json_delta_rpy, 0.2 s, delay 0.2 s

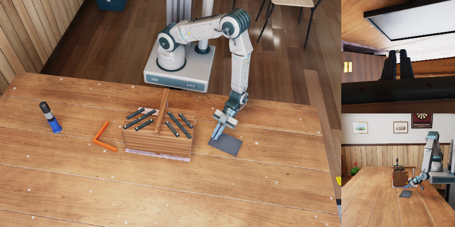R 429 299 805, 73 -33 -60, 42 91 0, 6. Base. Camera 1179 246 1937, -59 -13 -80, -22 98 0

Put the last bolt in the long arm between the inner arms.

{"arm": {"position": {"x": 3.1, "y": -11.6, "z": 40.6}, "rotation": {"roll": 5.3, "pitch": 8.6, "yaw": -3.6}, "grip": 0.00}}
